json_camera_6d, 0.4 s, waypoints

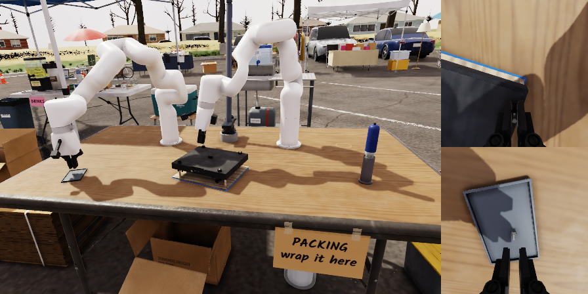R -660 69 1201, 5 92 40, -100 5 1, 11. L -88 -43 1247, -16 90 40, 18 -38 91, 6. Camera 524, -5 -93 -36
{"right": {"position": [-0.660, 0.069, 1.201], "rotation": [0.007, 0.400, -0.916, -0.999, 0.048, 0.014], "gripper": 0.011}, "left": {"position": [-0.088, -0.043, 1.247], "rotation": [-0.970, -0.218, 0.106, 0.184, -0.375, 0.909], "gripper": 0.006}}

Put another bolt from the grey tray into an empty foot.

{"right": {"position": [-0.660, 0.082, 1.205], "rotation": [0.010, 0.397, -0.918, -0.999, 0.045, 0.008], "gripper": 0.011}, "left": {"position": [-0.088, -0.043, 1.247], "rotation": [-0.970, -0.218, 0.106, 0.184, -0.376, 0.908], "gripper": 0.000}}
